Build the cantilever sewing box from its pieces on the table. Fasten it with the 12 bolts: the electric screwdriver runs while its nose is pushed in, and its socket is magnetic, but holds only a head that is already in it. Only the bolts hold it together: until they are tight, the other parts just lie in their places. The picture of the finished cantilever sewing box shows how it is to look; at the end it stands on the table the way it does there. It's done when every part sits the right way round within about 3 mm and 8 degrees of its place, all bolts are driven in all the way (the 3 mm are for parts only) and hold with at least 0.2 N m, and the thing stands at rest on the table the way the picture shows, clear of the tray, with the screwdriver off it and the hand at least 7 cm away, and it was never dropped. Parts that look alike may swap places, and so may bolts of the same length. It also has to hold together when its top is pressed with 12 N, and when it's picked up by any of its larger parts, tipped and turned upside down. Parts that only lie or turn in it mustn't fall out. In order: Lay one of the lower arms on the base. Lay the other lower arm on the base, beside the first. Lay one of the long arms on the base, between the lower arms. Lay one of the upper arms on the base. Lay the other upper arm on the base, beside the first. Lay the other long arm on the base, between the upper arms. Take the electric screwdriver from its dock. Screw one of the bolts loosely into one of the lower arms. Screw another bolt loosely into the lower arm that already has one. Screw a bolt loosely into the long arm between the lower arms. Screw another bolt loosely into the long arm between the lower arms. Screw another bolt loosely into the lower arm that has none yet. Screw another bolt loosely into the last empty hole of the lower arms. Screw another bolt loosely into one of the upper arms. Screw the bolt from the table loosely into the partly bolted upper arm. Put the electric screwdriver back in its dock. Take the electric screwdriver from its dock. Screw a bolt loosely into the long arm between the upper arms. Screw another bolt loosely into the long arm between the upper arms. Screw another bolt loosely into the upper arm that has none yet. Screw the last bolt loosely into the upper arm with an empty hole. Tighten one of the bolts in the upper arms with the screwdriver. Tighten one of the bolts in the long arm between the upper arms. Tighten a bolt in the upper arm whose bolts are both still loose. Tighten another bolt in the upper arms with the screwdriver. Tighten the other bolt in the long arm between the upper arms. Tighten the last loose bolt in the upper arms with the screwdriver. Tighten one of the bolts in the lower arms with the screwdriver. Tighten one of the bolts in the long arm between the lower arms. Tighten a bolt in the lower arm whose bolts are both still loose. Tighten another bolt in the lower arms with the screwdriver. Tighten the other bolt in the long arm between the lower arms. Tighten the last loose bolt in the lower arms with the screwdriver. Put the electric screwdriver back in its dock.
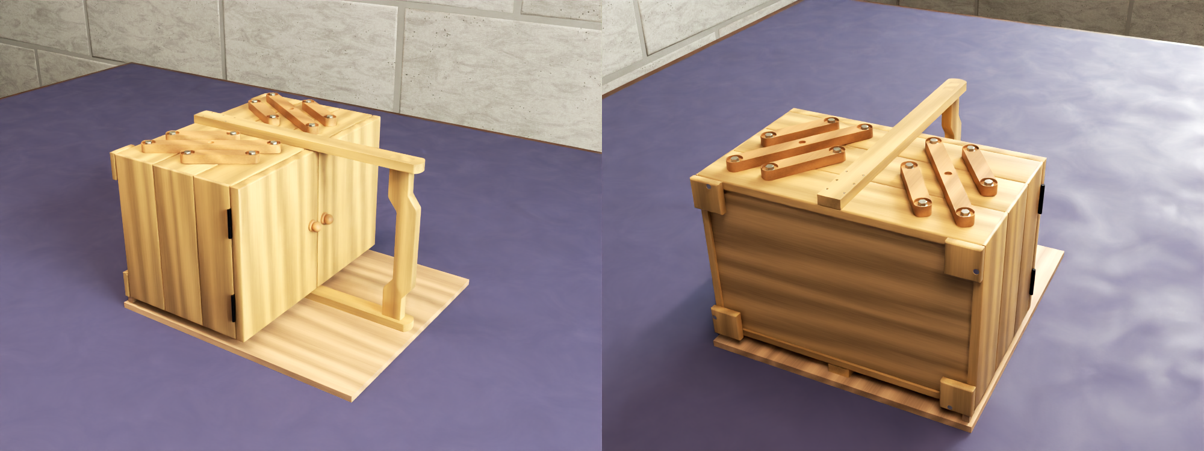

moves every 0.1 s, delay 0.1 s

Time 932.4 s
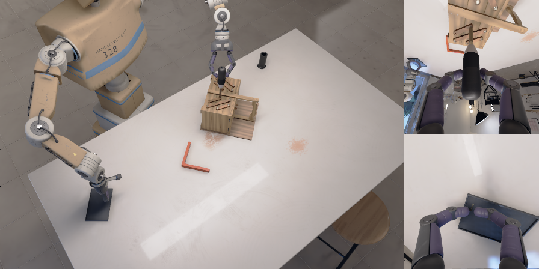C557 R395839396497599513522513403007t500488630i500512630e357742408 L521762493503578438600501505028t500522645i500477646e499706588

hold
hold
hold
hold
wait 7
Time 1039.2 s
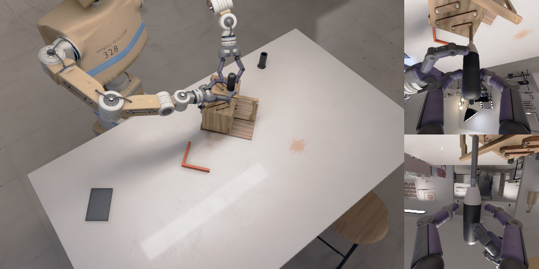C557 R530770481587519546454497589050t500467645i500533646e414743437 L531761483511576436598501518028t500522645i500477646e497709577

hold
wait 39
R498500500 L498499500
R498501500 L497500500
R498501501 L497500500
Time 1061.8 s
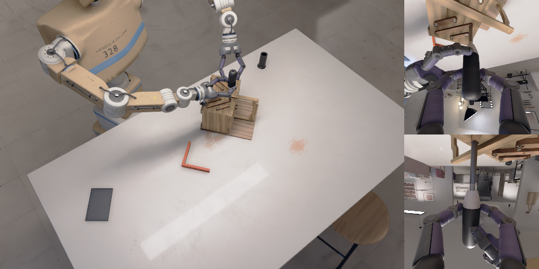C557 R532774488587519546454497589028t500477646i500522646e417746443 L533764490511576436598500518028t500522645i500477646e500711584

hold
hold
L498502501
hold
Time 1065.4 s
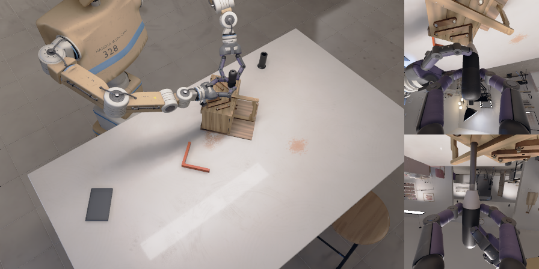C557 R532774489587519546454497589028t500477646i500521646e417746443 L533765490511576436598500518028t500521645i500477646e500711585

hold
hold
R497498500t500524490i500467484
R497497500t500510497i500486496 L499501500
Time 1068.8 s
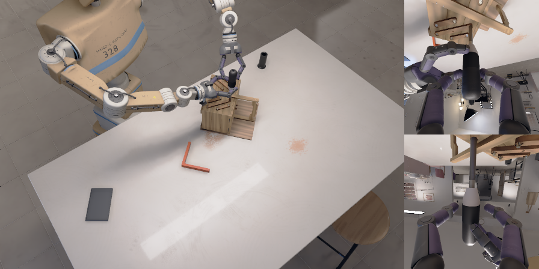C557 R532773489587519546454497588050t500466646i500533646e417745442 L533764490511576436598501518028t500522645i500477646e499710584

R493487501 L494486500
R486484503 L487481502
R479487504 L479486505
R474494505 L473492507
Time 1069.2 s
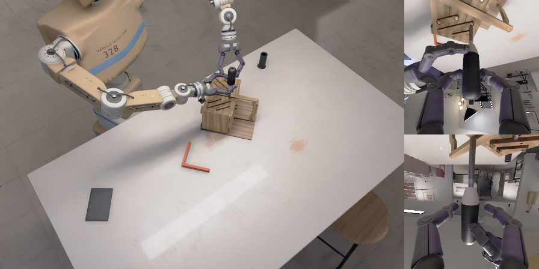C557 R529768489587519546454497589050t500466646i500533646e415742438 L531759491511576436598500518028t500522645i500477646e499708585

R478498505 L477497507
R485501504 L484501505499501500500
R493503502 L492504503
R497504501 L496503501
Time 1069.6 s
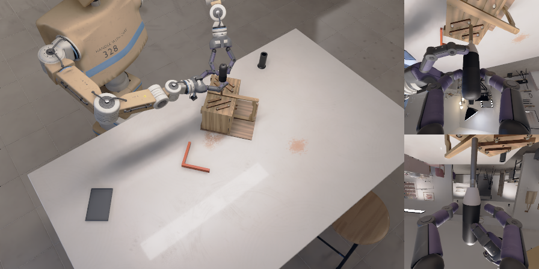C557 R521767491587519546454497589050t500466646i500533646e411743433 L522758493512575435598500518028t500522645i500477646e500709591

R498503500 L498502501
R498501500 L498502500
R499500500
R499500500 L498499500
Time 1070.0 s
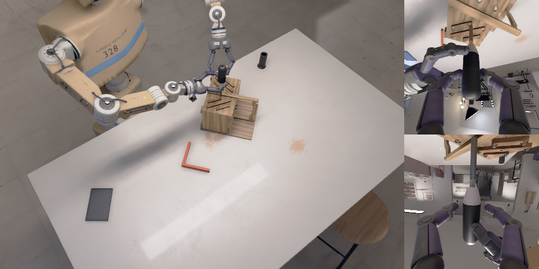C557 R520769491587519546454497589050t500466646i500533646e411744433 L521761494511575435599500517028t500522645i500477646e500710592

hold
hold
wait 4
R498499500
Re502497501
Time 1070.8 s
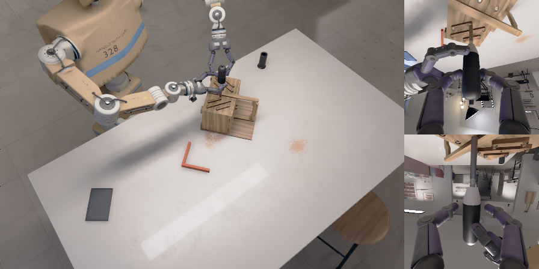C557 R520770491587519546454497588050t500466646i500533646e411744433 L521761494511575435599500517028t500522645i500477646e500710592

Le499497497
hold
L498498501
hold
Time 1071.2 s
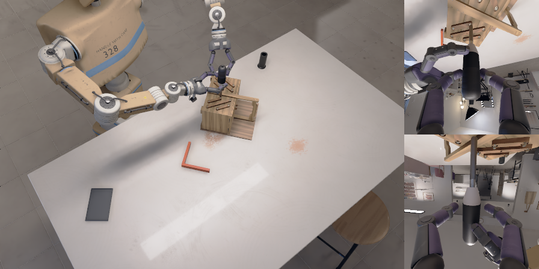C557 R520770491587519546454497588050t500466646i500533646e411743433 L521761493511575435599500517028t500522645i500477646e500709592

hold
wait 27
L498498500
R499500500 L497500499
R499502500 L497501499
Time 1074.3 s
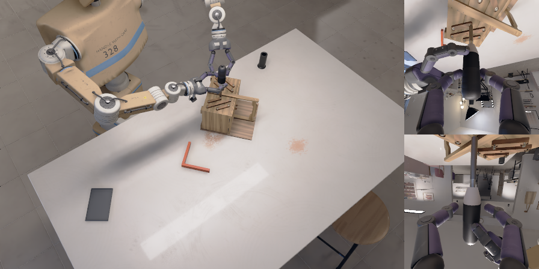C557 R520770491587519546454497589050t500466646i500533646e411743433 L521761494511575435599500517028t500522645i500477646e500710592

R499502500 L498500500
R498501500 L499500500
R498501500 L498500500
L498500500
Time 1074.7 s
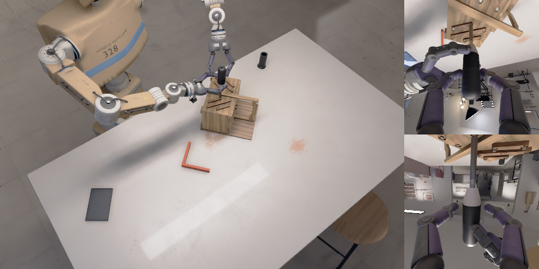C557 R521771491587519546453497588050t500466646i500533646e411744433 L521762493511575435599500517028t500522645i500477646e500710592

R499500500 L498501500
R499501499 L499502500
R498501499 L499503500
R498501499 L498504500
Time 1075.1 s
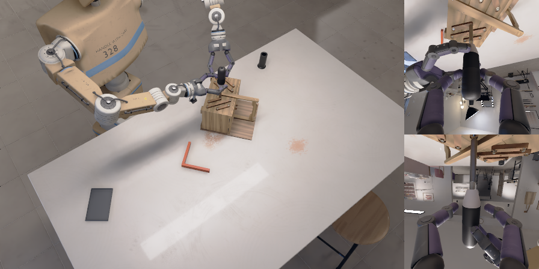C557 R521772491587519546453497588050t500466646i500533646e411745434 L521762493511575435599500517028t500522645i500477646e501710592

R499502500 L498504501
R499502500 L498504501
L498504501
hold
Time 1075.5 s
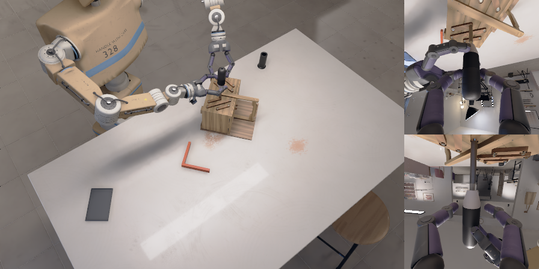C557 R521773491587519546454497588050t500466646i500533646e411745434 L521764493511575435599500517028t500522645i500477646e501711592

hold
R499499500t500505500i500495500
hold
R498499500t500505500
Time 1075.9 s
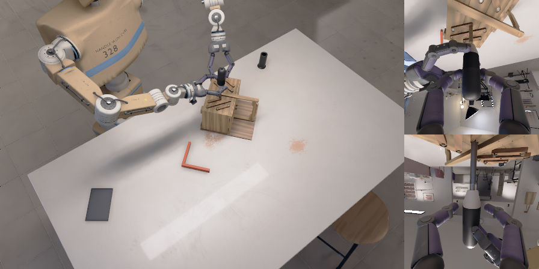C557 R521774491587519546454497589046t500468646i500531646e411746434 L521764493511575435599500517028t500522645i500477646e501711592

Rt500505500i500495500
Rt500505500i500495500
Rt500505500i500495500
Rt500505500i500495500
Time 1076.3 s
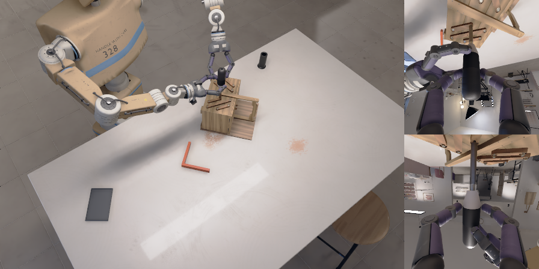C557 R520774491587519546454497588034t500474646i500525646e411746434 L521764493511575435599500517028t500522645i500477646e501711592

Rt500504499i500495499 L498503501
Rt500515495i500479493
Rt500525489i500465483
Rt500528486i500460478
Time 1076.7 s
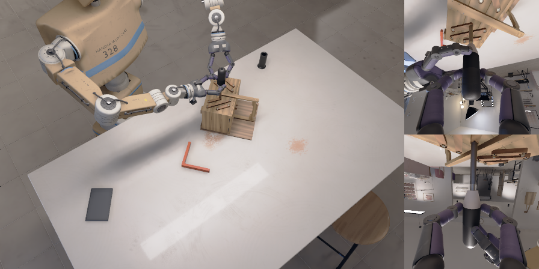C557 R520774491587519546454497589030t500477646i500524647e411746434 L521764493511575435599500517028t500522645i500477646e501711592

Rt500529486i500459478
Rt500528487 L499503501
hold
hold
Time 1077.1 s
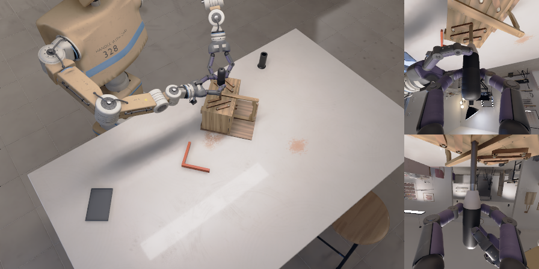C557 R521774491587519546454497589028t500478645i500523646e411746434 L521764493511575435599500517028t500522645i500477646e501711592

R497498501
hold
L499503501
hold
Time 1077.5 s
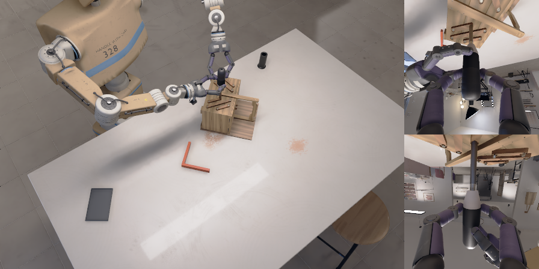C557 R521774491587519546454497589028t500478645i500522646e411746434 L521764493511575435599500517028t500522645i500477646e501711592

hold
hold
hold
R498499501
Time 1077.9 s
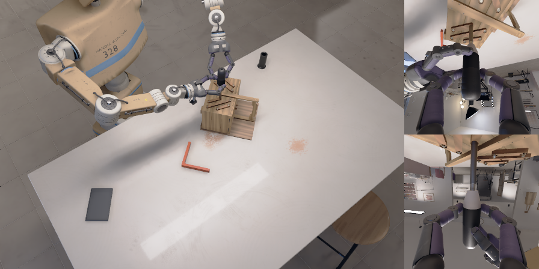C557 R521774491587520546454497589028t500478645i500522646e411746434 L521764493511575435599500517028t500522645i500477646e501712592

hold
hold
hold
L499503501
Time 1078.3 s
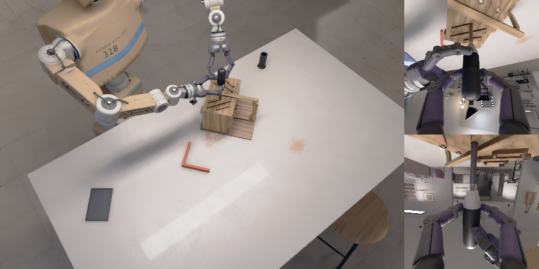C557 R521774491587519546454497589028t500478645i500523646e411746434 L521764493511575435599500517028t500522645i500477646e501712592

R497499500
hold
hold
hold
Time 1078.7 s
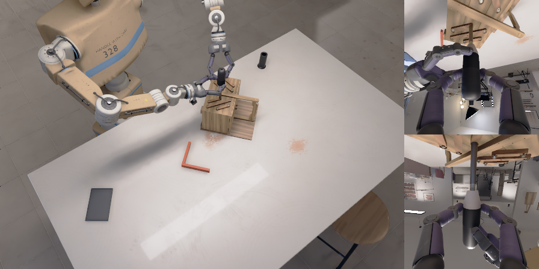C557 R521774491587519546454497589028t500478645i500523646e411746434 L521764493511575435599500517028t500522645i500477646e501712592

hold
L498502501501500500500t500474489i500542477
hold
L499503501
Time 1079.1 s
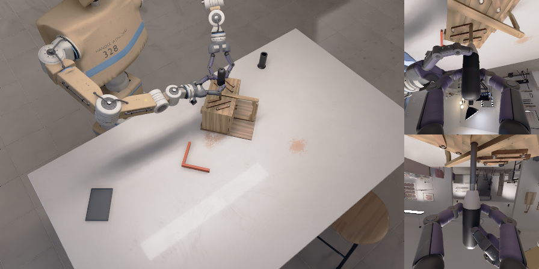C557 R521774491587519546454497589028t500478646i500522646e411746434 L521764493511575435598500517028t500521645i500477646e501712592

hold
hold
hold
hold
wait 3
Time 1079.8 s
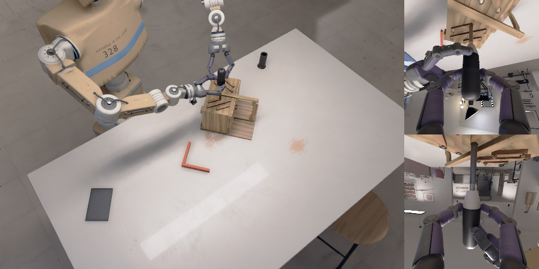C557 R521774491587519546454497589028t500478646i500522646e411746434 L521764493511575435598500517028t500521645i500477646e501712592

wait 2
L499503500
hold
L499503501
hold
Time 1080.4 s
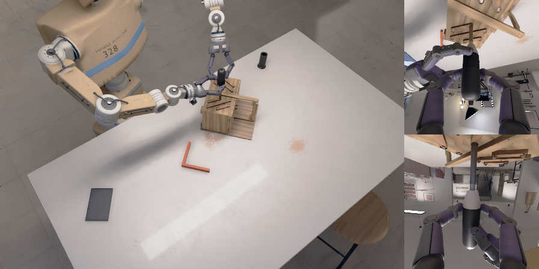C557 R521774491587519546454497589028t500478646i500522646e411746434 L521764493511575435598500517028t500521645i500477646e501712591

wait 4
Rt500517494i500476491 L499502501
R498497500t500502500i500497500 L499500501
R498495500t500498500i500502500 L499499501
R498494501t500496500i500503500 L498498501
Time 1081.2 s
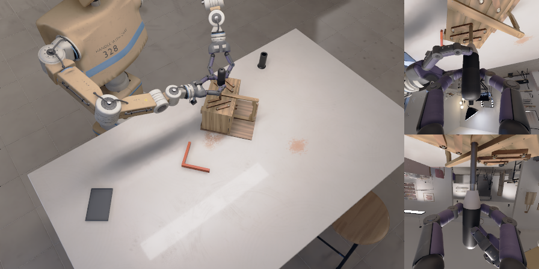C557 R521774491587519546454497589030t500476646i500523647e411746434 L521764493511575435598500517028t500522645i500477646e501711591

Rt500491499i500508499 L498498501
R498496500t500491500i500510500
Ri500507500
Rt500498500
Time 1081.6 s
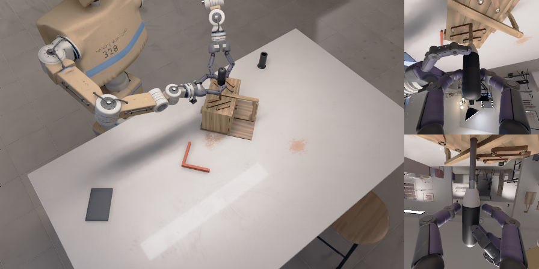C557 R521773491587519546454497588047t500467646i500531646e411745434 L521764493511575435598500517028t500522645i500477646e501711591

R499499500
hold
L498499500
hold
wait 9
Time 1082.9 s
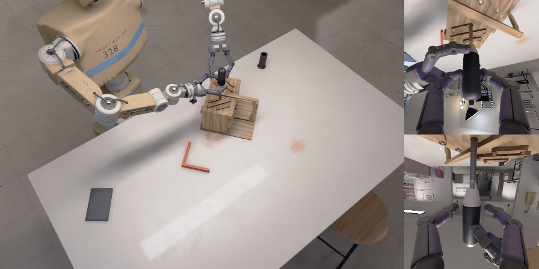C557 R521773491587519546454497588050t500467646i500533646e411745434 L521764493511576435598500517028t500522645i500477646e501711591

hold
hold
hold
hold
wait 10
